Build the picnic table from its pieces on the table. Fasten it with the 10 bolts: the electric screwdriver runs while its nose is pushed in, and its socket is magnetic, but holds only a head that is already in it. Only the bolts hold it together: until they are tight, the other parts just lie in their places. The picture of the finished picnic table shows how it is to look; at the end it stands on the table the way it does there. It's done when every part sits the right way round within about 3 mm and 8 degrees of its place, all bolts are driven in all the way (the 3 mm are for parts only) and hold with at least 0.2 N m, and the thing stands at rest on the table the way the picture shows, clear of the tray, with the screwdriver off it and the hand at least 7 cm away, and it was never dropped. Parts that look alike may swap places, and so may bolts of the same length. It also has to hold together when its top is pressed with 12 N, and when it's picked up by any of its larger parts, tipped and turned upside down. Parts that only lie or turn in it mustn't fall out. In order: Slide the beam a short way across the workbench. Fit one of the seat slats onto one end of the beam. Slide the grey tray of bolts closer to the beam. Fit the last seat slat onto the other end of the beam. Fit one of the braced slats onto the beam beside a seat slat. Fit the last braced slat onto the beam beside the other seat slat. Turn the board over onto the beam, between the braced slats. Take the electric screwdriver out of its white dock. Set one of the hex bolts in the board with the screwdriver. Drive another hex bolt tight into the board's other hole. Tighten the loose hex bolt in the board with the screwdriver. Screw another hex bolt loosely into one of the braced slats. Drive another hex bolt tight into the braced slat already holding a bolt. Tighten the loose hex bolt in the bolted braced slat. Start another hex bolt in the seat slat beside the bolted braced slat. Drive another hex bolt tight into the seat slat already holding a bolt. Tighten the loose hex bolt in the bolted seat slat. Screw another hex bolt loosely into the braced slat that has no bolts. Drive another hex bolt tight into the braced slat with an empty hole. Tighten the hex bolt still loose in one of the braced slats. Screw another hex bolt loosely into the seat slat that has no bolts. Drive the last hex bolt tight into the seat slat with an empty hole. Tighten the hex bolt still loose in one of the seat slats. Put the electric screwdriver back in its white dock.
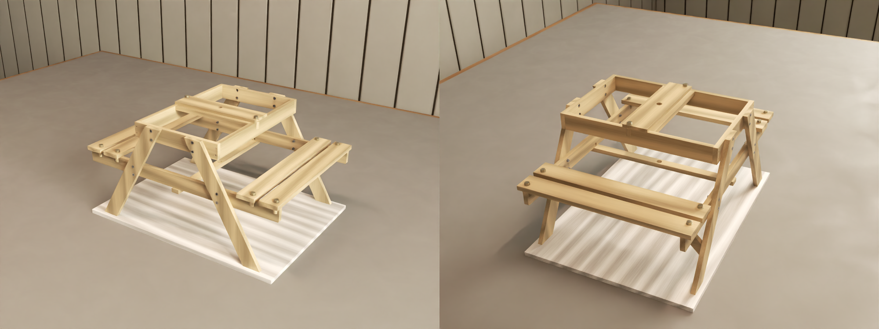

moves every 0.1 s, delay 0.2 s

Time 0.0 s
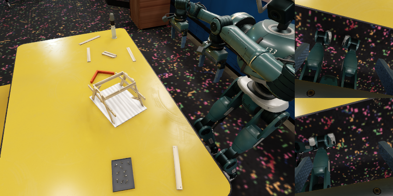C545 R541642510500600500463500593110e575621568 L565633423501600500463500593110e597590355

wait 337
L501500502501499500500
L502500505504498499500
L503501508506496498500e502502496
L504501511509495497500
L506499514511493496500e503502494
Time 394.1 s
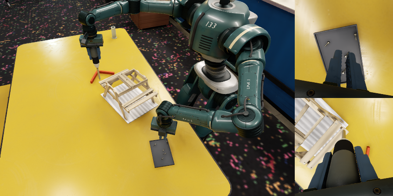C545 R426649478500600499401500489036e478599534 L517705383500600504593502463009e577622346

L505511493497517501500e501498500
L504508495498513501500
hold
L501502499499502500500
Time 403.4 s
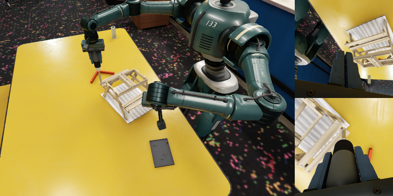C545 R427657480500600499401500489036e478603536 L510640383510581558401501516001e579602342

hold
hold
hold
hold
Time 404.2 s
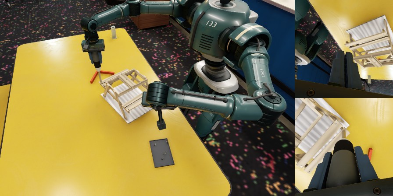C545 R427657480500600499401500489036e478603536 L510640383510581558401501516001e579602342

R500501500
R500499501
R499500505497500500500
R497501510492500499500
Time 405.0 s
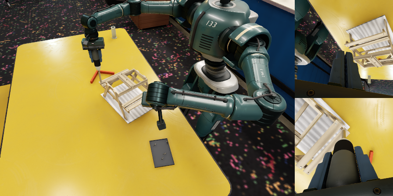C545 R426657485503599486401501489036e480606545 L510640383510581558401501516001e579602342

R498505515487500498500
R498505512489500498500
R498502507493500499500
R499500503
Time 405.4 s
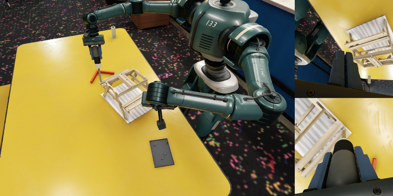C545 R425659492506593465401502488036e484609555 L510640383510581558401501516001e579601342

R499495502
R500490504
R502482505500502500500
R507477502499505499500
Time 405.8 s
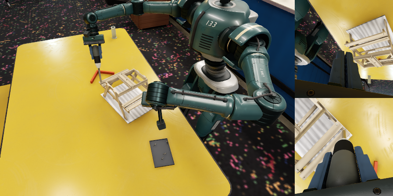C545 R424659494507592461401503488036e484609555 L510640383510581558401501516001e579601342

R518475494498510497500
R528475486496516495500
R534475480495519494500
R536474477495519493500e510491517
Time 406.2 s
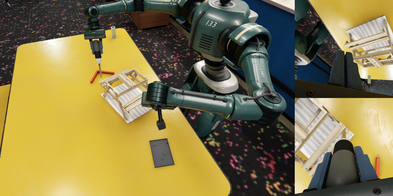C545 R428651494506591460400505496036e486607560 L510640383510581558401501516001e579601342

R535473476495519492500
R535474477494519492500
R535474477494519491500
R536474478494519491500
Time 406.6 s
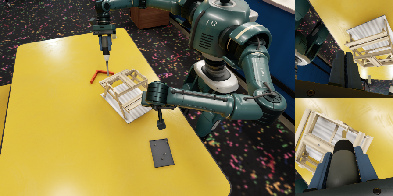C545 R443640485502588453404515524036e490604567 L510640383510581558401501516001e579601342

R535474477494519491500 L496500508
R535475477494519491500 L491500518
R536476478493518490500e501489501 L485499530
R536477479493518490500 L480499538
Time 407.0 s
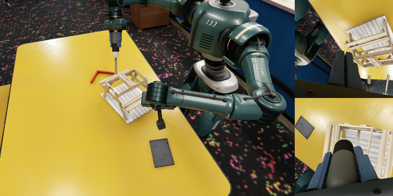C545 R460628474497583445420531551036e492600571 L508640385510581558401501516001e577601343

R535477479493518489500 L478500542
R534476478493517489500 L477500542
R533475477492517489500e496487491 L477500541
R533477478492517489500 L478500541e470501517
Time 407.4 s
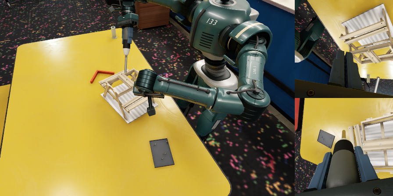C545 R476618465493578438442547566036e491596569 L500640401510581558401501516001e564601348

R531480481493514490500e495487488 L483496537
R526482484494512491500 L489492531e481493512
R520488488495509493500 L496493522
R514488491496506496500 L499490513
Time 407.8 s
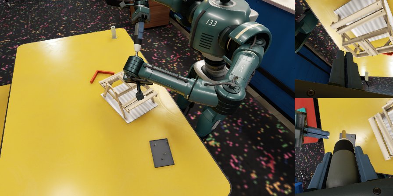C545 R490610457490573432466561571036e489589564 L491640418510581558401501516001e553601354

R508496496498503497500 L501496505
L501497501
R500499500
L500500500
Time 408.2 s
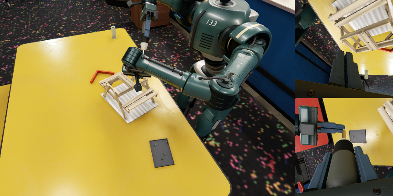C545 R495606453489571430475566571036e488587562 L490637423510581558401501515001e551599355

hold
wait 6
L501499501
L501497503
L501494504
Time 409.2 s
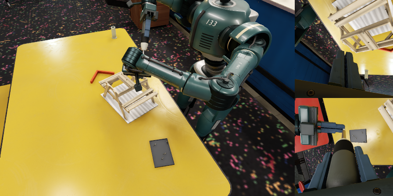C545 R495606453489571430475566571036e488587562 L490636423510581558401501516001e551599355

L502494505
L502494504
L501495503
R500499500500499502500 L500497503
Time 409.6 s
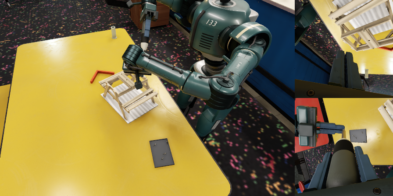C545 R495606453489571430475566571036e488587562 L491635424510581558401501516001e551598355

R500499500501492508500 L501498503
R500499501502484516500 L501497502
R500499501503478521500
R500500500504475525500 L501499501
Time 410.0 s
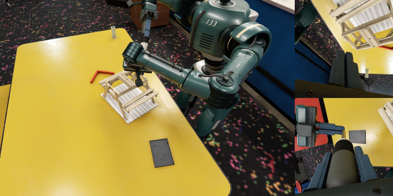C545 R495606453489571430469564570036e488587562 L491633425510581558401501516001e551598356

R500501499505474526500 L501500501
R500500499505475525500 L500500501
R500500500504477523500 L499499501
R500500500503481518500 L499498500
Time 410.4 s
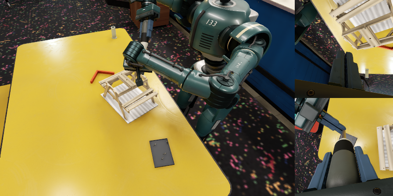C545 R495606453489570430427542554036e488588562 L492633426510581558401501516001e551598356

R500501500500496503500e501498500
R499501499498512488500 L500498499
R500501500497522479500 L502499500
R500501500496525475500 L502500501
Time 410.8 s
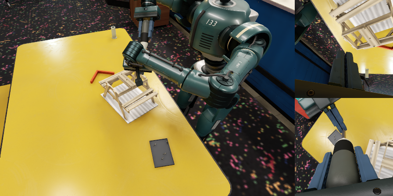C545 R495605453489570430409522536036e488589562 L491633426510581558401501516001e551597356

R500500499496526474500 L501500502
R500500499496526474500 L501501503
R501500499496524477500 L499501502
R501499499496521481500e501496500
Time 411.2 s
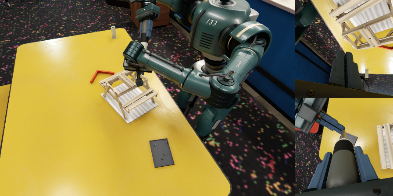C545 R495606454489571430439551561035e488588562 L492633426510581558401501515001e551597355

R500499499497512488500 L500499501
R500499499 L501498500
hold
hold
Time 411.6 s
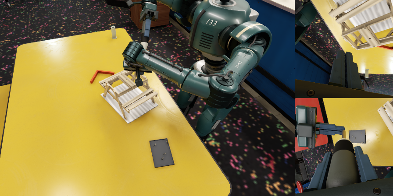C545 R495606454489571430475566571036e488587562 L491633426510581558401501516001e551598356

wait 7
L500499500
L499500499
hold
L499500499
R500499500500498502500 L500499500
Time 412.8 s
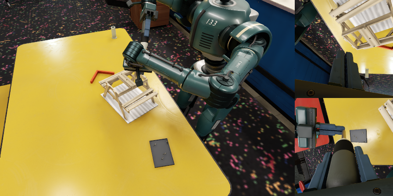C545 R495606454489571430475566571036e488587562 L491633426510581558401501516001e551598356

R500499500502490511500 L500498502
R500499500503480520500 L501497503
R500500500504473526500
R500500499505470530500 L502499502
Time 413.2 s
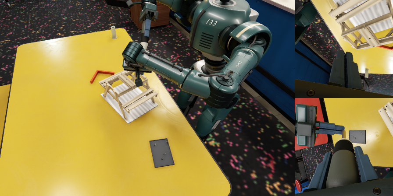C545 R495606454489571430461562569036e488588562 L491633426510581558401501515001e550597356

R501501499505469532500 L501499502
R500501499505469531500e500500499 L500499502
R500501499504472528500 L499498502
R499500500503479521500 L498498500
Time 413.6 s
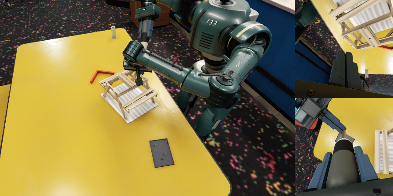C545 R495606453489571430419535548036e488589562 L491633426509581558401501515001e551597356

R500500500500497503500 L499498499
R501500500498515484500 L501498499
R501500500496526474500 L502499499
R501500500496530470500e500495499 L502499500
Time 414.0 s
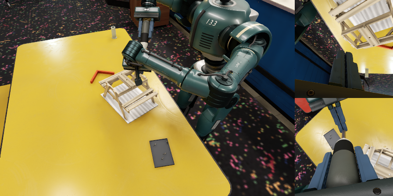C545 R494606453489570429404510525036e488589562 L491632426510581558401501516001e550597356

R500500500496531469500 L501501501
R499500500496531469500
R500500500496528472500 L499501501
R500499500496523478500 L498500501
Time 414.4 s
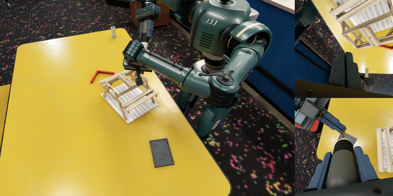C545 R495606453489570430434548558035e488588562 L491632426509581558401501515001e551597356

R501499500498513488500 L499499500
hold
L501499499
hold
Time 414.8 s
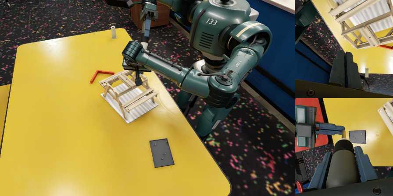C545 R495606454488571430475566571036e488588562 L491633426510581558401501516001e550597356

R500499500500500499500 L500499500
hold
R500500500500500500500
hold
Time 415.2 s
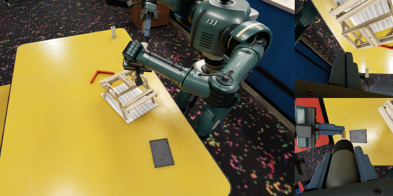C545 R495606453489571430476566571036e488588562 L491633426510581558401501516001e550597356

hold
hold
hold
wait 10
L500500500500500500514
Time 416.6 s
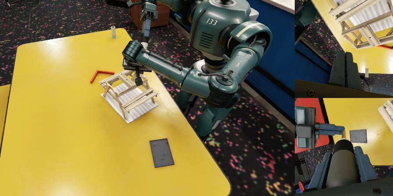C545 R495606453489570430476566571036e488588562 L491633426510581558401501516001e550597356

L500500500500500500509
hold
hold
R500497505500500500500 L501505496500499500500
R498495514502499500500 L501515489499499500500
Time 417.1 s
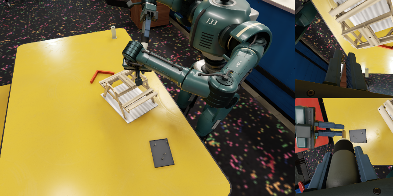C545 R495606453489571430476566571036e488588562 L491633426510581558401501516010e550597356

R494498522505499501500 L505526483496498499534
R489507527508498501500 L512538480492495498500
R486514530510497500500 L517545478489492497500
R485517531512497500500 L520548478488491497500
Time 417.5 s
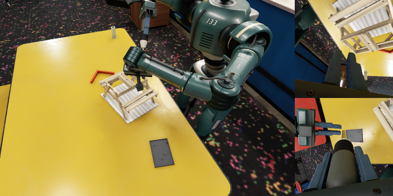C545 R494606459489573433475563573036e490588565 L492639422509582556401502514014e553599354

R484518530512497501500 L520548478488491498500e517506491
R485518529511497501500 L520549478488492498500
R486519529511497500500 L521548479488491498500
R485520529512497500500 L522548478487491498500
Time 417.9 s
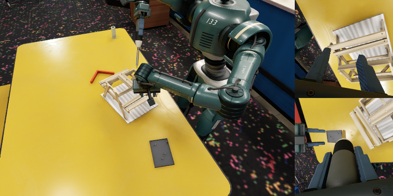C545 R487613472492584446471550581036e494590572 L500659413506590542400507500044e560603350

R483520528512497500500 L522547477487491499500
R483521528511497500500 L522546478488491500500e511509495
R483521529511497499500e505507505 L521545479488490500500
R483520529511496499500 L520544479488490500500
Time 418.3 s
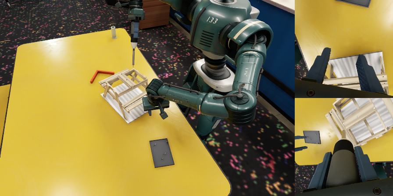C545 R480621484494592461466535587036e497592576 L509680403504597526401508486044e566608347

R483519529511496500500 L519542480489491501500
R484523530512497499500 L517539483491492501500
R484524529512497499500 L512530487493494501500
R485524528511496499500 L508520490495496501500
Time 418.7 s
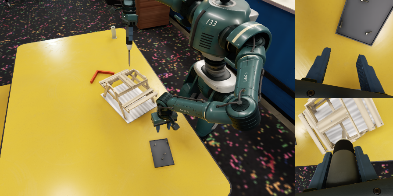C545 R472632498497598479461519590036e499596578 L519702394501600508405503469044e571615346

R486523526510496499500 L504512494497498501500
R488523523509497499500 L502505498498499500500
R491521518507498499500
R495516510504499500500 L500499500500500500500
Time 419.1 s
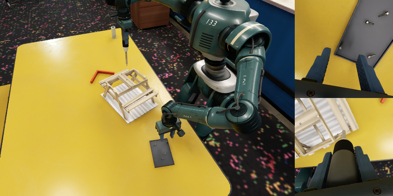C545 R466642508499600493457506590036e499597579 L522710390500600501407500464044e572617347

R498509503
R500503500
hold
hold
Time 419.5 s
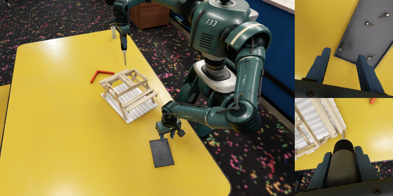C545 R463649513499600500455500589036e499599579 L522710390500600501407500464044e571617347

hold
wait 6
L500501500500500500480
R502504501 L500508500e496501502
R505510502 L500516500
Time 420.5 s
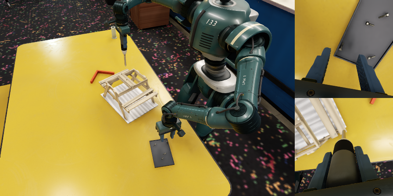C545 R463649513499600500455500589036e500599579 L522710390500600501407500464044e571617347

R504511501 L500518500
R502508500 L501516500
R500506499 L501511499
R500504499 L500506499
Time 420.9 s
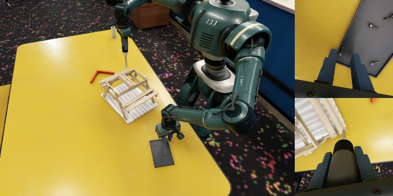C545 R464654514499600500455500589036e500600580 L522717390500600501407501464024e569620349

L498503499
R500500500 L496501499
L494500498
L493500498
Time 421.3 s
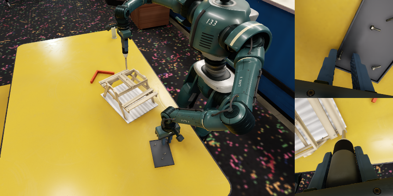C545 R464655514499600500455500589036e500601580 L521719390500600501407501464024e569621349

L494501498
L494501498
L493500497
L493500497
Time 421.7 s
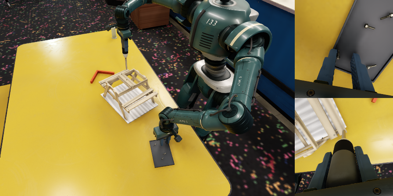C545 R464655514499600500455500589036e500601580 L519719389501600501407501464024e568621349

L494500497
L495500497
L495500498
L496501499
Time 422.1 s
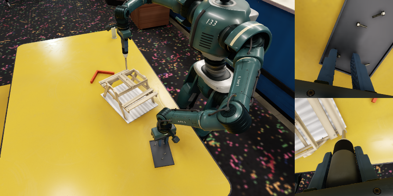C545 R464655514499600500455500589036e500601580 L517719388500600501407501464024e567622350

L497501499
hold
hold
hold
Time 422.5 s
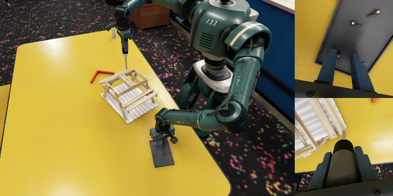C545 R464655514499600500455500589036e500601580 L515719387500600501407500464024e566622350

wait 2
R500500500 L501493500500501500500e500493498
R501501500 L501482499500504500540
R501503500 L502477498500511500540
R500503500 L505482498500519500540
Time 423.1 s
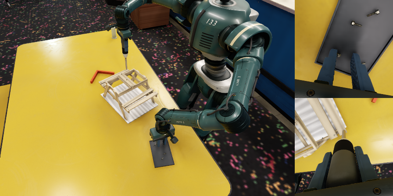C545 R464656514499600500455500589036e500601580 L515716387500600501406500465024e566619349

R500503500 L506487497500525500540
R499504500 L506489496500527500540
R499505500 L506489497500528500540e505488496
R500504499 L506490496500527500540
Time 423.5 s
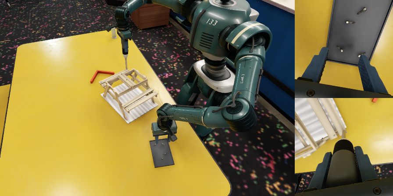C545 R464657514499600500455500589036e500601580 L517710386500600500401500489055e569616348

R501504499500500500500 L506491497500527500535
R502504500 L507491497500527499500
L507490498500527499500
R501503501 L506489498500527500500
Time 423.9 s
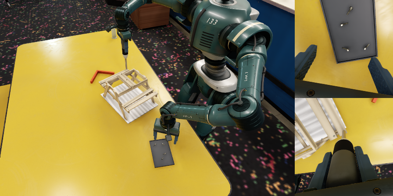C545 R464657513499600500455499589036e500601579 L521705384500600500406500535095e572610345

L506490497500527500500e506490496
Re500500500 L506490497500527500500
R500503500 L506490498500524499500
R499504500 L506491498500521500500
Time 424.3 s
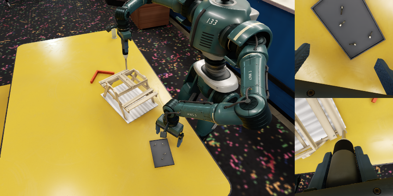C545 R464657514499600500455500589036e500601579 L524700383500600500428501570108e575606344

L505495497500516500500
R501503499 L502497498500511500500
L501499499500506499500
hold
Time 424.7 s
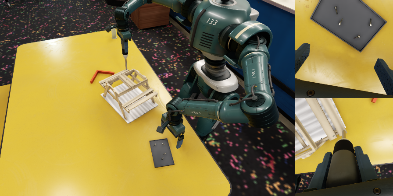C545 R464657514500600500455500589036e500601579 L526697382500600500451500587108e578604343

L500500500
hold
hold
hold
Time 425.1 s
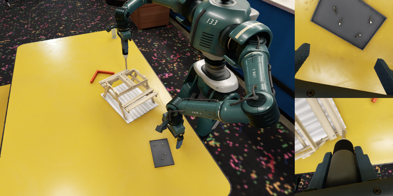C545 R464657514499600500455499589036e500601579 L526697382501600500454501589108e578604343

hold
hold
hold
hold
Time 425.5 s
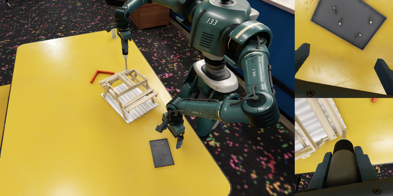C545 R464657514499600500455499589036e500601579 L526697382501600500454501589108e578604343

hold
hold
hold
hold
